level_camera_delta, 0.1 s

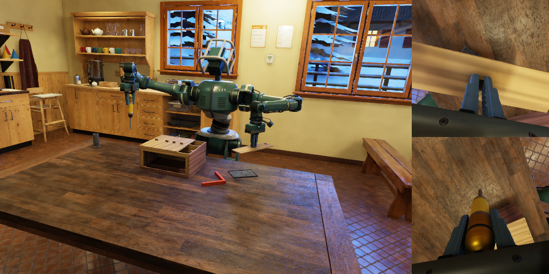R -457 255 1628, 0 100 0, 55 0 83, 31. L 279 415 1367, 0 100 0, -79 0 -61, 7. Base. Camera 1369, 1 27 96, 100 -5 0

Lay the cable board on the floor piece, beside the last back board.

R500500500500500500469 L448490511500491501493 B500500500
